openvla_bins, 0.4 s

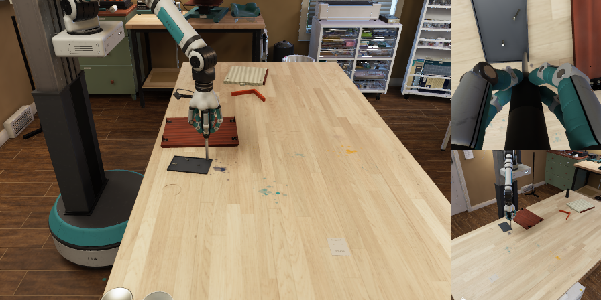R -70 -76 1307, 0 85 52, 92 -21 34, 26, tips 0 -19 146, 18 -6 145, 12 17 146, -14 18 146, -20 -7 146. Base. Camera 1505, 0 -86 -52

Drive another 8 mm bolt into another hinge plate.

128 126 127 128 128 128 18 128 128 128 128 128 128 128 128 128 128 128 128 128 128 128 128 128 128
